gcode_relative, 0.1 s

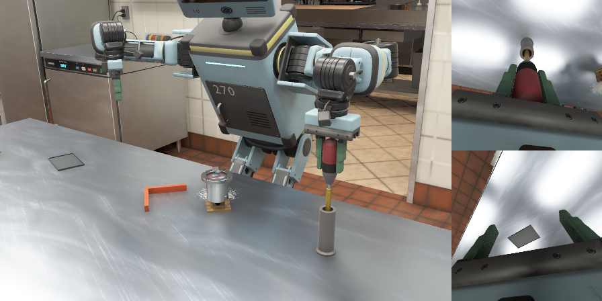R 394 -300 262, 0 0 -100, 64 77 0, 108. L 516 572 225, 0 0 -100, 2 -100 0, 36. Base. Camera 1440 1010 630, -73 -59 -34, -62 79 -3

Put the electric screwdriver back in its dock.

T2 G91 G1 X-0.1 Y-0.3 Z-14.5 A0.0 B0.0 C0.0 S25.7
